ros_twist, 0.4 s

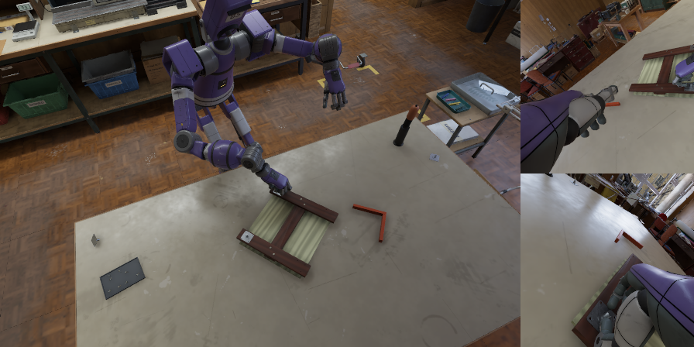R 630 -116 34, 4 -1 -100, 84 55 3, 8, tips 18 31 106, 18 63 108, 6 44 71, -10 40 64. L 561 210 294, 0 0 -100, -94 34 1, 0, tips 65 -96 80, 23 -81 105, 5 -84 111, -13 -79 106. Base. Camera 1206 -579 1119, -51 33 -79, 60 80 -5

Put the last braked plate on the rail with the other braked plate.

right_twist: {linear: {x: 0.008, y: -0.015, z: 0.050}, angular: {x: -0.01, y: 0.02, z: -0.02}}
right_gripper: {position: 0.010}
right_thumb: {thumb_x: 0.000, thumb_y: -0.004, thumb_z: -0.001}
right_index: {index_x: -0.001, index_y: 0.003, index_z: 0.000}
right_middle: {middle_x: 0.000, middle_y: 0.000, middle_z: 0.002}
right_ring: {ring_x: 0.000, ring_y: 0.000, ring_z: 0.003}
left_twist: {linear: {x: 0.000, y: 0.000, z: 0.000}, angular: {x: 0.00, y: 0.00, z: 0.00}}
left_gripper: {position: 0.000}
left_thumb: {thumb_x: 0.000, thumb_y: 0.000, thumb_z: 0.000}
left_index: {index_x: 0.000, index_y: 0.000, index_z: 0.000}
left_middle: {middle_x: 0.000, middle_y: 0.000, middle_z: 0.000}
left_ring: {ring_x: 0.000, ring_y: 0.000, ring_z: 0.000}
cmd_vel: {linear: {x: 0.000, y: 0.000}, angular: {z: 0.000}}
